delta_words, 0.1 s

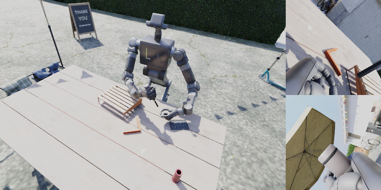R 137 633 827, 85 -52 6, -2 -16 -99, 0, tips 35 62 104, 19 35 73, 5 35 74, -9 29 69, -20 28 68. L 184 864 826, -86 13 50, 47 -20 86, 0, tips 18 -41 105, 19 -54 107, 6 -45 63, -10 -43 56, -22 -42 51. Base. Camera 948, 3 65 76, 100 -5 0

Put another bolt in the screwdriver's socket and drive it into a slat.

R right 14 down 1 near 6 tipaway 0t498512493i502510482m501505477r499513480l499512479 L left 6 up 10 tipaway 1 ccw 1t500496497i501505497m500500500r499501500l500500500 B500500500
